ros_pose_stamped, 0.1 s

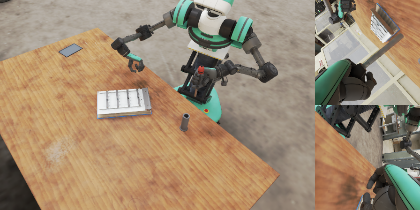R 548 -282 75, 40 39 -83, -69 72 1, 2, tips 18 35 106, 18 60 108, 6 43 74, -10 40 66, -22 39 60. L 670 138 266, 99 -9 -12, 11 98 17, 0, tips 35 -64 103, 20 -38 67, 5 -36 67, -9 -33 63, -22 -31 61. Base. Camera 1582 374 1115, -61 -29 -74, -49 87 6
right_pose: {position: {x: 0.5477, y: -0.2817, z: 0.0750}, orientation: {x: -0.357, y: 0.888, z: 0.111, w: 0.267}}
right_gripper: {position: 0.0015}
right_thumb: {thumb_x: 0.0176, thumb_y: 0.0349, thumb_z: 0.1062}
right_index: {index_x: 0.0184, index_y: 0.0596, index_z: 0.1076}
right_middle: {middle_x: 0.0063, middle_y: 0.0433, middle_z: 0.0743}
right_ring: {ring_x: -0.0101, ring_y: 0.0401, ring_z: 0.0659}
right_little: {little_x: -0.0217, little_y: 0.0386, little_z: 0.0598}
left_pose: {position: {x: 0.6701, y: 0.1379, z: 0.2658}, orientation: {x: 0.099, y: 0.743, z: 0.027, w: 0.661}}
left_gripper: {position: 0.0000}
left_thumb: {thumb_x: 0.0352, thumb_y: -0.0641, thumb_z: 0.1027}
left_index: {index_x: 0.0199, index_y: -0.0380, index_z: 0.0671}
left_middle: {middle_x: 0.0054, middle_y: -0.0365, middle_z: 0.0673}
left_ring: {ring_x: -0.0092, ring_y: -0.0325, ring_z: 0.0625}
left_little: {little_x: -0.0221, little_y: -0.0311, little_z: 0.0606}
base: {forward: 0.0000, left: 0.0000, turn_left: 0.000}

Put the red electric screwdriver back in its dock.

right_pose: {position: {x: 0.5478, y: -0.2819, z: 0.0748}, orientation: {x: -0.357, y: 0.888, z: 0.111, w: 0.267}}
right_gripper: {position: 0.0013}
right_thumb: {thumb_x: 0.0176, thumb_y: 0.0355, thumb_z: 0.1063}
right_index: {index_x: 0.0183, index_y: 0.0597, index_z: 0.1076}
right_middle: {middle_x: 0.0063, middle_y: 0.0433, middle_z: 0.0744}
right_ring: {ring_x: -0.0101, ring_y: 0.0401, ring_z: 0.0660}
right_little: {little_x: -0.0215, little_y: 0.0391, little_z: 0.0594}
left_pose: {position: {x: 0.7106, y: 0.1425, z: 0.2673}, orientation: {x: 0.099, y: 0.744, z: 0.027, w: 0.660}}
left_thumb: {thumb_x: 0.0347, thumb_y: -0.0653, thumb_z: 0.1021}
left_index: {index_x: 0.0209, index_y: -0.0461, index_z: 0.0552}
left_middle: {middle_x: 0.0051, middle_y: -0.0465, middle_z: 0.0597}
left_ring: {ring_x: -0.0111, ring_y: -0.0425, ring_z: 0.0575}
left_little: {little_x: -0.0221, little_y: -0.0391, little_z: 0.0476}
base: {forward: -0.0001, left: 0.0002, turn_left: 0.000}
